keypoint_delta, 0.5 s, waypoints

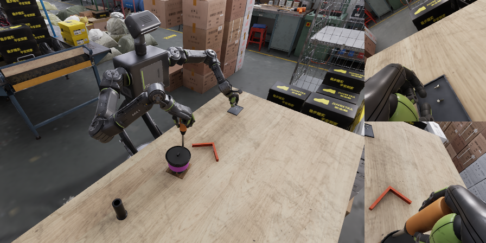R -2 607 708, 0 100 4, 99 -1 14, 27, tips 15 27 124, 24 71 125, 6 67 125, -10 43 56, -22 42 51. L 382 863 1212, 16 98 -14, -62 -1 -79, 2, tips 17 -34 106, 18 -59 108, 6 -43 74, -10 -40 66, -21 -39 59. Base. Camera 884, -1 64 77, 100 1 0

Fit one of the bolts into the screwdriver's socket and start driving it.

R500494498514500503485500499t502521493i499488497m501491497r500500500l501499501 L500500500497500497503500504t500500500i499500500m500500500r500500499l500500500 B500500500
